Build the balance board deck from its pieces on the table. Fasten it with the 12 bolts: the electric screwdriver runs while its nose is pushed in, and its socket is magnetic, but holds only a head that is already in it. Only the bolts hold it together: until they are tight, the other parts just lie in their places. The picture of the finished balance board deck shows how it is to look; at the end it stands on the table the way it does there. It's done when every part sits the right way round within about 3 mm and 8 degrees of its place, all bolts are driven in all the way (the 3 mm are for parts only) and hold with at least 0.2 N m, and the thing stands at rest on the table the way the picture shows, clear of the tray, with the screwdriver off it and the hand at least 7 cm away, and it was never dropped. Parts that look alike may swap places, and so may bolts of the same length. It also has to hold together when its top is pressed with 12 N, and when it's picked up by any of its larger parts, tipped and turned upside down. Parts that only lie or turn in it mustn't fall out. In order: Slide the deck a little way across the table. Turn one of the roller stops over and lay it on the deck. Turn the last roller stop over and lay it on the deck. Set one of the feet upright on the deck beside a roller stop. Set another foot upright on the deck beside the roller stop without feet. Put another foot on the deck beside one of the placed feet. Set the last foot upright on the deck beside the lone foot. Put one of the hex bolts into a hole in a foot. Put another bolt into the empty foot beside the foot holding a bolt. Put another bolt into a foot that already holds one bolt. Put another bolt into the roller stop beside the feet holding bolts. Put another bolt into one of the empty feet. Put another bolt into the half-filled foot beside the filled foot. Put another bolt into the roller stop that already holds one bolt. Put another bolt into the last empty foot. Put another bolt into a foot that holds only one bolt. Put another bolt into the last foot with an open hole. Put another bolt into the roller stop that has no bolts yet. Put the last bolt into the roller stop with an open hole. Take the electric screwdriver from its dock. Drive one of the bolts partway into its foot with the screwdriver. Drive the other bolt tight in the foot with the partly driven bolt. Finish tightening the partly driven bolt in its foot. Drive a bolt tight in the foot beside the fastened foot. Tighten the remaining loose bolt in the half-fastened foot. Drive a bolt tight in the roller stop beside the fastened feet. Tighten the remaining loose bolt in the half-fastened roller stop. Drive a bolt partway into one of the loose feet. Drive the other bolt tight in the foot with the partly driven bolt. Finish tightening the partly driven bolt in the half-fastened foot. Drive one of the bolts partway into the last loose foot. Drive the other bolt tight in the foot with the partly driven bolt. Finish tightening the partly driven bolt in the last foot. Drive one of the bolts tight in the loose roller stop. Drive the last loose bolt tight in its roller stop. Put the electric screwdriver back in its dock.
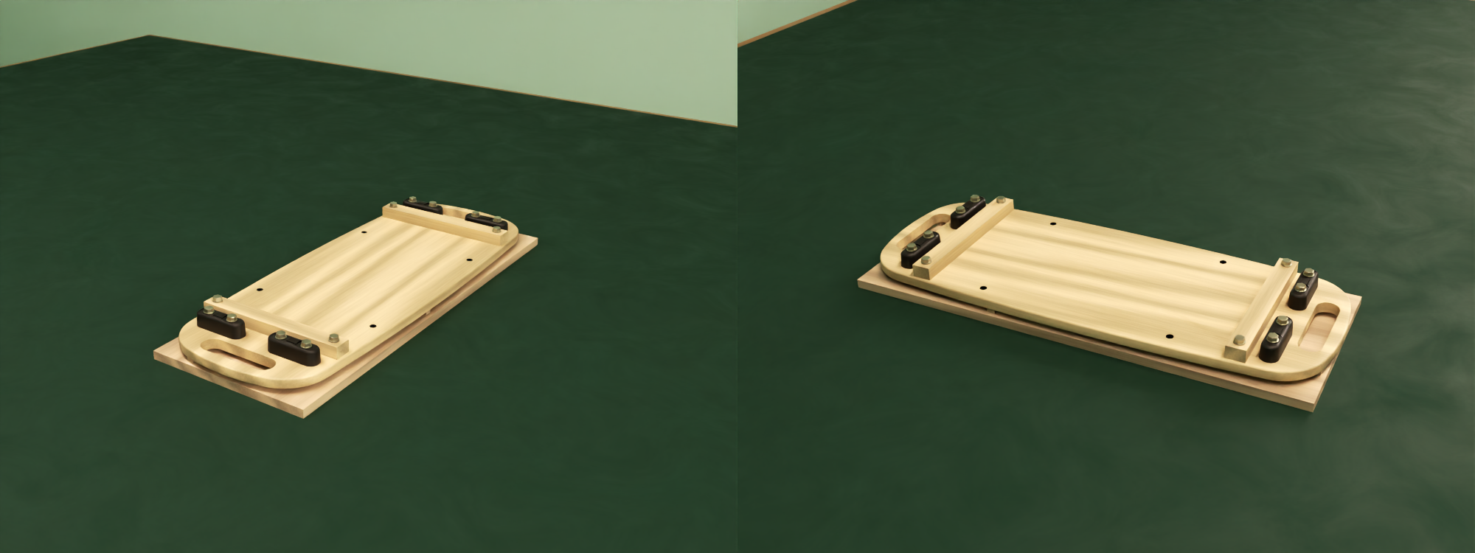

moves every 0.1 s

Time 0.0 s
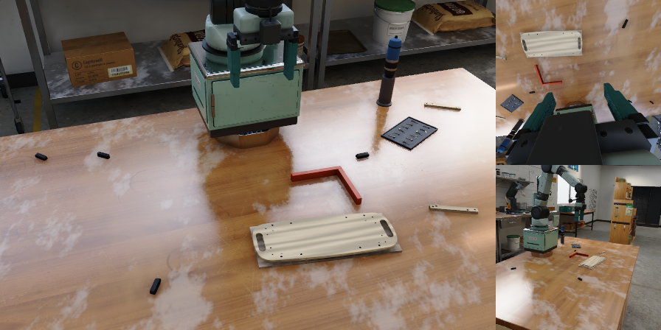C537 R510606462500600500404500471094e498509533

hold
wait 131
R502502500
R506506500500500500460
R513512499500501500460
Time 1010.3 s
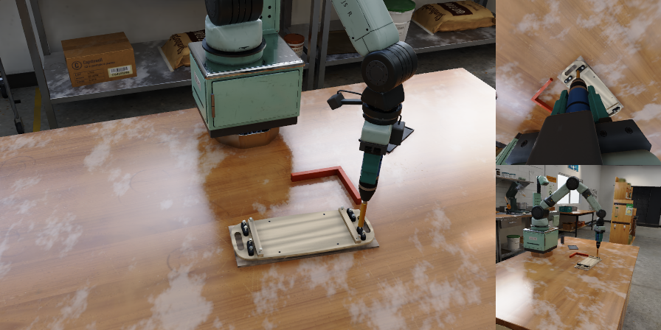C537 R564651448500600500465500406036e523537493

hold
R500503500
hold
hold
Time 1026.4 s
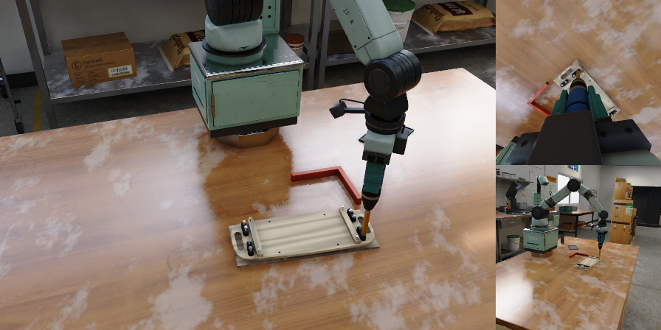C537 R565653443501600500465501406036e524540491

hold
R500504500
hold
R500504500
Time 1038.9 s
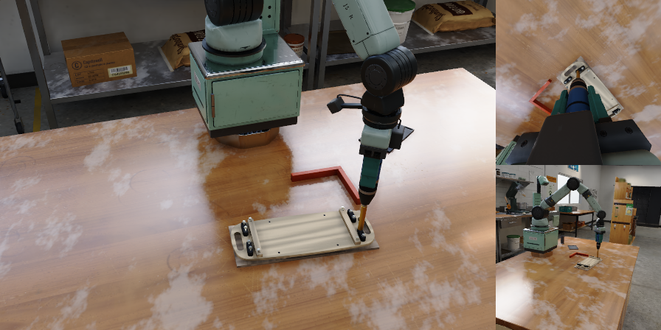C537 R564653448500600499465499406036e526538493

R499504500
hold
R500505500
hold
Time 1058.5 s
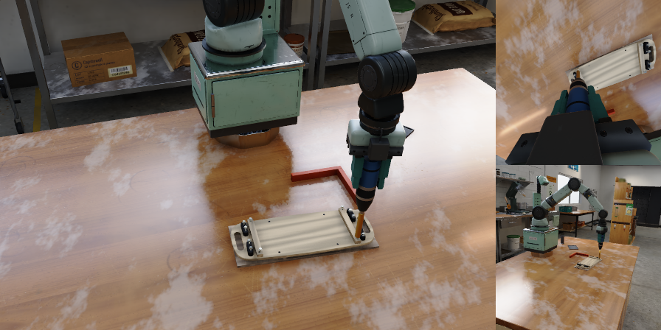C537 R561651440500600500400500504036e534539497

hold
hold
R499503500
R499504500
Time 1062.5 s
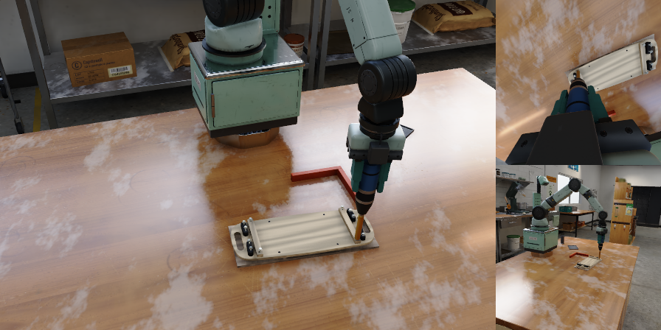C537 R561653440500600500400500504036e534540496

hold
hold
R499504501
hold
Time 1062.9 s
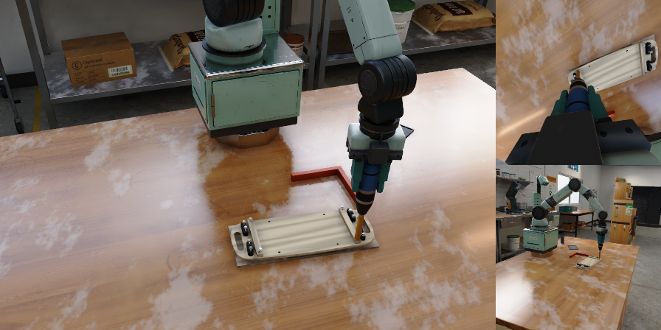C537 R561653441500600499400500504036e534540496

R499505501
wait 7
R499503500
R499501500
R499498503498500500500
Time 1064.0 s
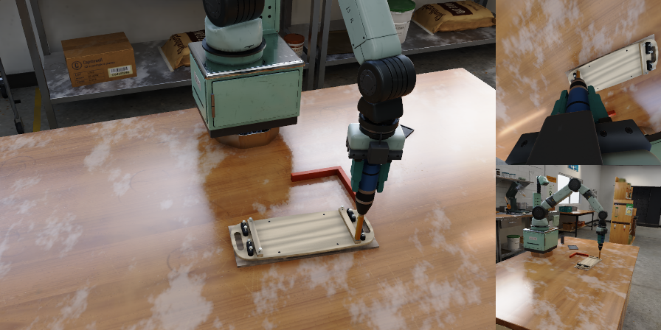C537 R561653440500600500400500504036e534540496

R498498509493500499500
R496500514488500498500
R495502518486500497500
R495503520485500497500
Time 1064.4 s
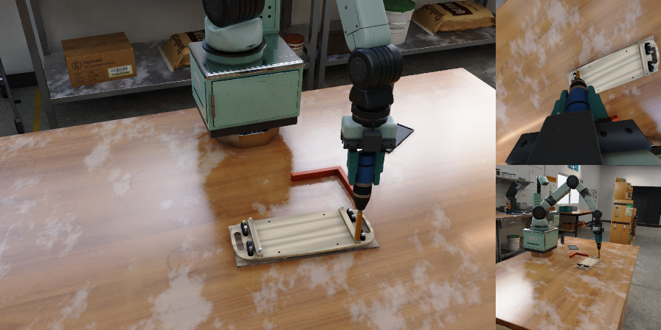C537 R560653446503599484400504504036e534534504

R496504521484501498500
R496505520486500497500
R496505518488500497500
R497503515491500498500
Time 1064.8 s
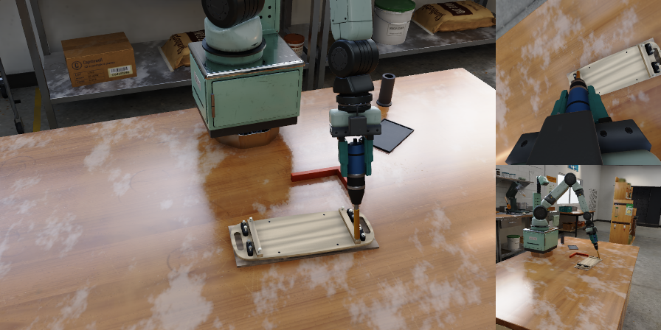C537 R558654453508593463400509502036e541530515

R499499509495500499500
R500494500500500500500
R501488493506500501500
R500487492508500502500
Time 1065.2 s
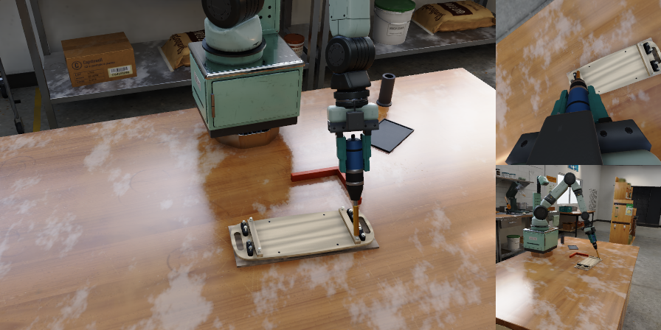C537 R558653455508592461400509502036e541529517

R500489496507500502500
R500493502506500501500
R499493506508500501500
R497492508511500502500
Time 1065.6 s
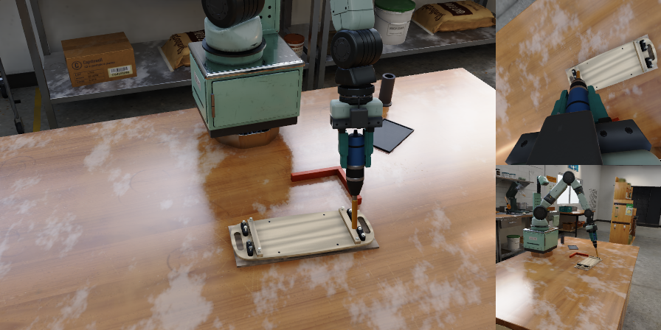C537 R558650454506595469400507503036e536527515

R498493511514500503500
R498494511515500504500
R498497510514500503500
R498498508512500502500
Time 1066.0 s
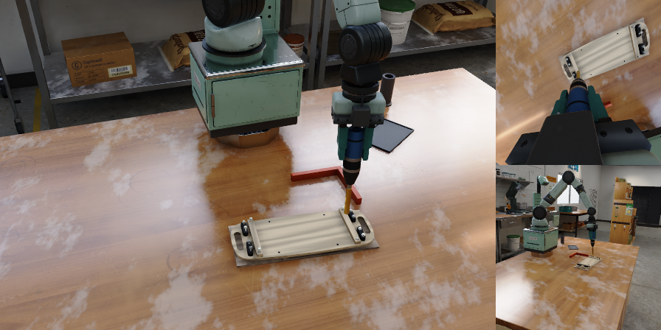C537 R557648459501600491400501504036e532527511

R499500506508500501500
R500500504504500501500
hold
hold
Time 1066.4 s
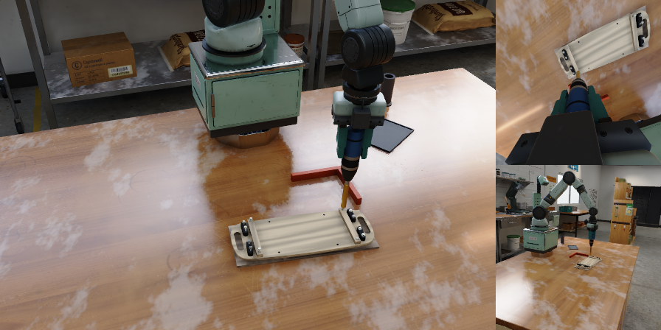C537 R557648461500600498400500504036e531528510

hold
hold
R500499500501500500500
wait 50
R500499501
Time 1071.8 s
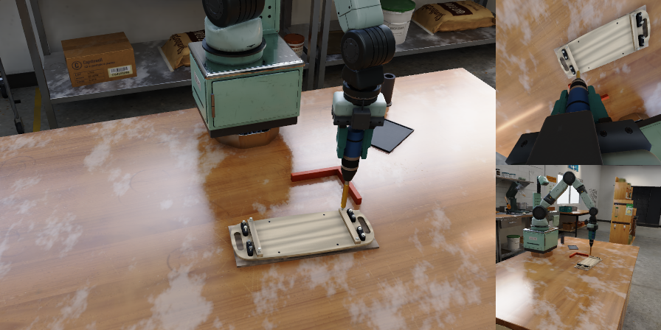C537 R557648461500600499400500504036e531528509

R500501502
R500502504
R501502505
R501501504
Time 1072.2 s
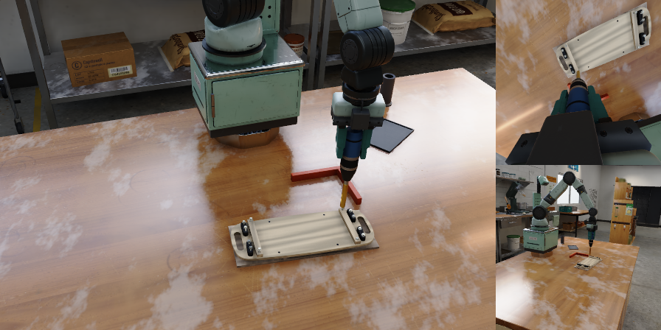C537 R556649462500600499400500504036e531528509

hold
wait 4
R501499500
hold
R501499500
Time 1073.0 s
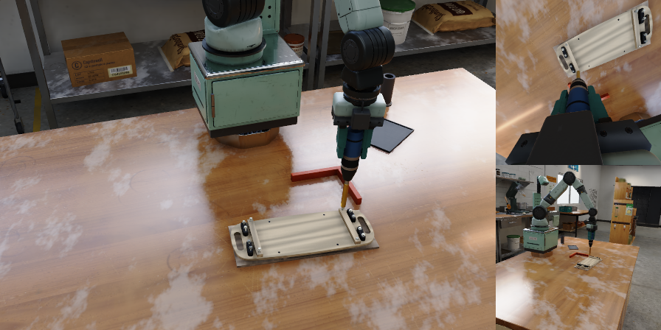C537 R557649463500600499400500504036e532528509

hold
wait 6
R500500500
hold
R500500500
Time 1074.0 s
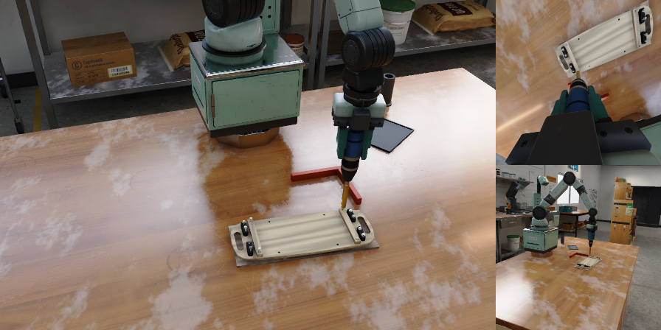C537 R557650463500600499400500504036e532528509

R500500500
hold
R500500500
R500501500
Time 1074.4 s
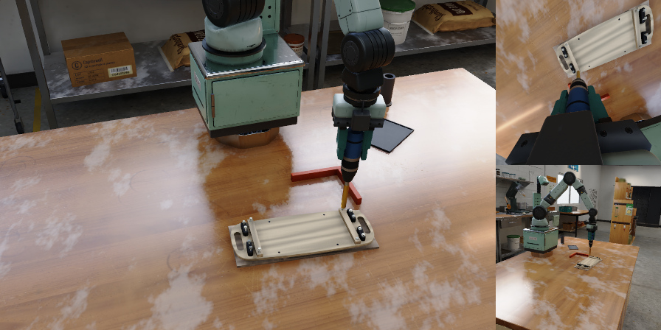C537 R557650463500600499400500504036e532528509

hold
hold
R500500500
hold
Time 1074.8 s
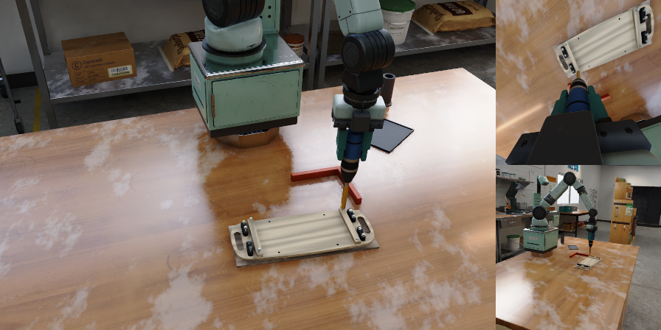C537 R557651463500600500400500504036e532529509

hold
hold
hold
hold
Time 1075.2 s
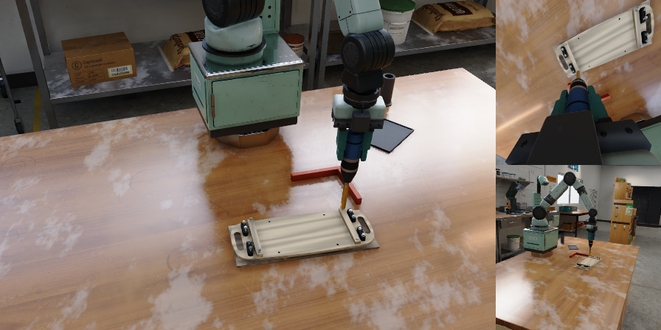C537 R557651463500600500400500504036e532529509

hold
hold
hold
R499500500
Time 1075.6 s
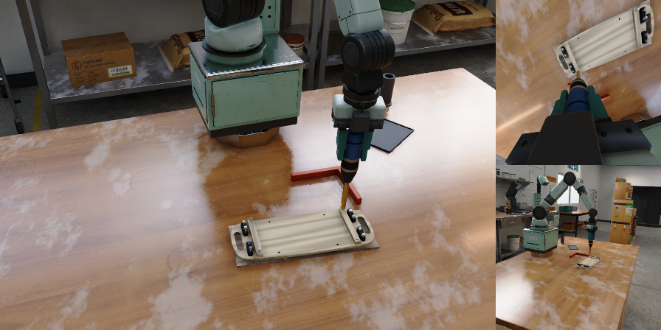C537 R557651463500600500400500504036e532529509

hold
R499500500
hold
hold
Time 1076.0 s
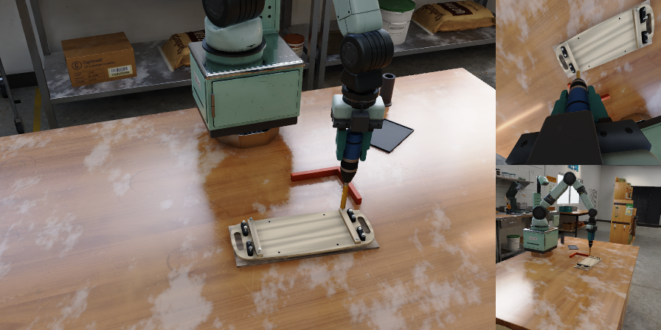C537 R557651463500600500400500504036e532529509

hold
hold
hold
hold
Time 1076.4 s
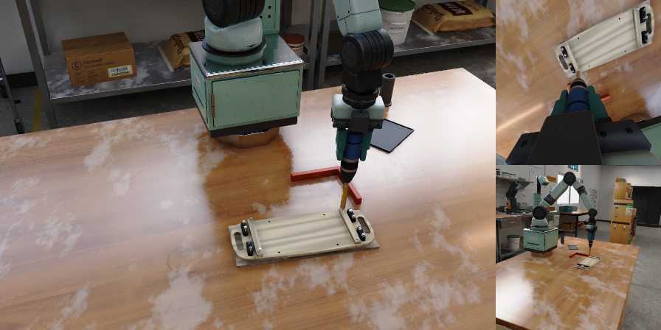C537 R557651463500600500400500504036e532529509

hold
hold
hold
hold
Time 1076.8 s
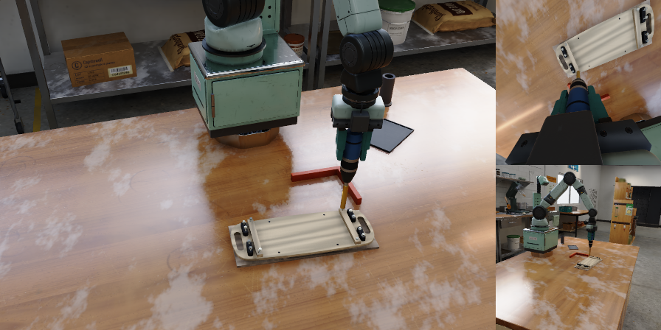C537 R557651463500600500400500504036e532528509

R500501500
R500502500
hold
R499502500
R499503500
hold
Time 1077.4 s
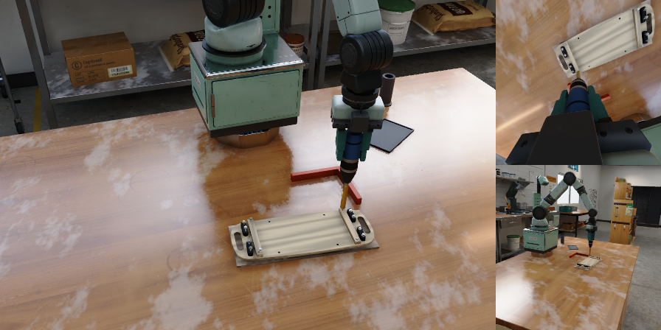C537 R557651463500600500400500504036e532529508

hold
hold
R500503500
hold
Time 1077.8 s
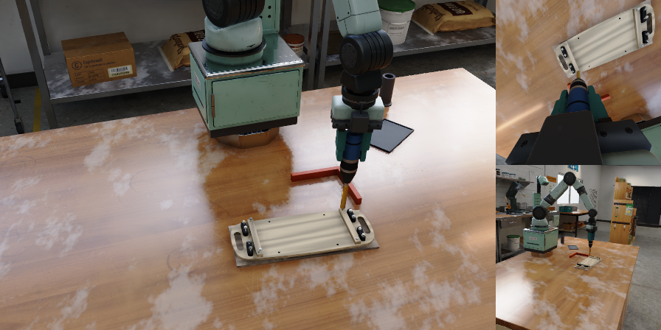C537 R557651463500600500400500504036e532529508

hold
hold
hold
R499503500
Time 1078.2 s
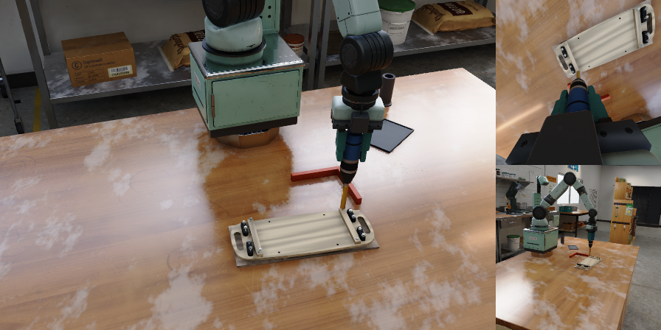C537 R557651463500600500400500504036e532529508

hold
hold
hold
hold
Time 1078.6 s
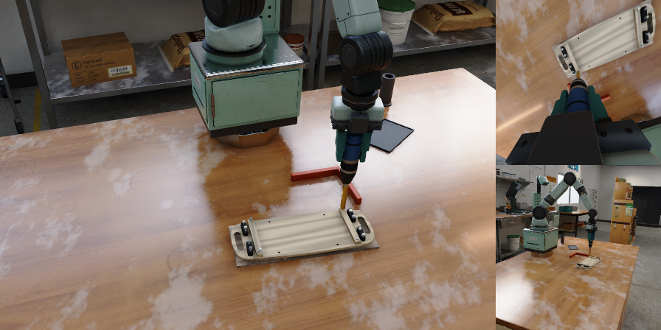C537 R557651463500600500400500504036e532529508

hold
R500503500
hold
R500504500
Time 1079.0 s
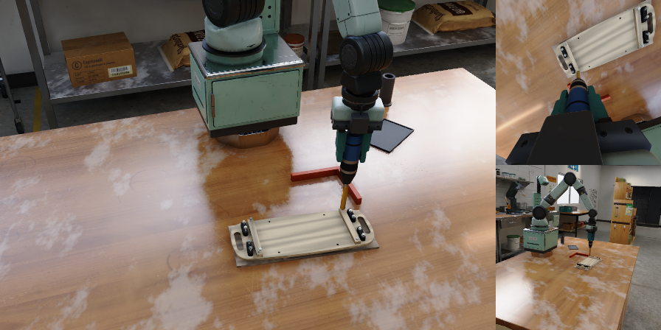C537 R557652463500600500400500504036e532529508

hold
hold
R499504500
hold
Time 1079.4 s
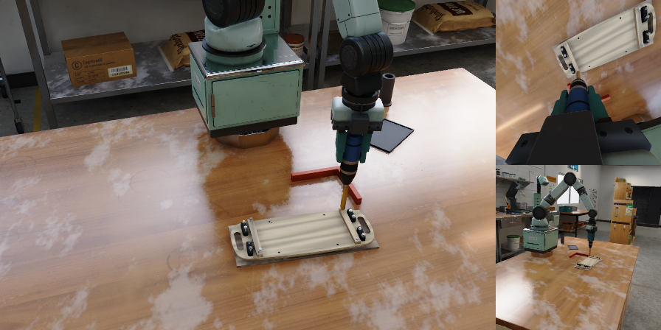C537 R557652463500600500400500504036e532529508

hold
hold
R500504500
hold
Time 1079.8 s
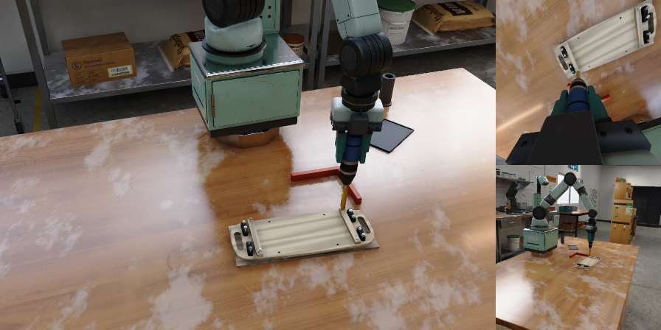C537 R557652463500600500400500504036e532529508

hold
R499504500
hold
hold
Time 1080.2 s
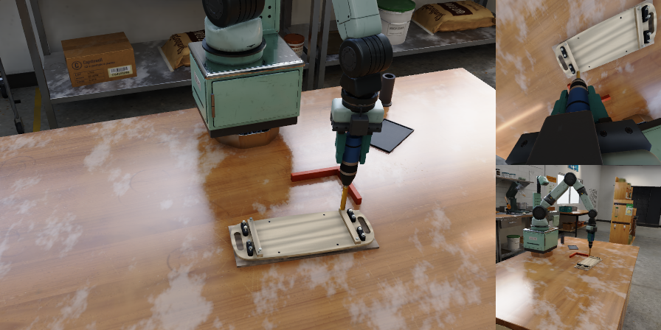C537 R557653463500600500400500504036e532530508

hold
R500504500
hold
hold
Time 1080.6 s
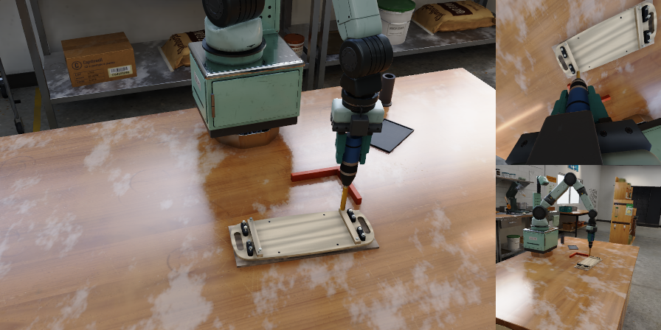C537 R557653463500600500400500504036e533530508

R499504500
hold
hold
hold
